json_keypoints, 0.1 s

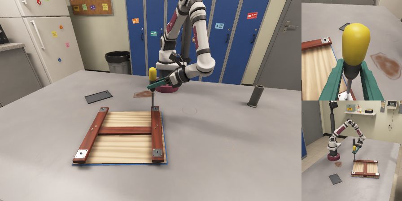R 306 -11 157, -15 -87 -48, -99 17 0, 29. Camera 867 158 434, -81 -26 -52, -29 96 -2
{"arm": {"points": [324.2, 93.1, 213.7, 330.3, -15.1, 156.6, 282.0, -6.7, 156.5]}}

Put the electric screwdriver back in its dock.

{"arm": {"points": [324.1, 92.8, 212.3, 315.8, -12.2, 154.1, 296.1, -8.8, 154.1]}}
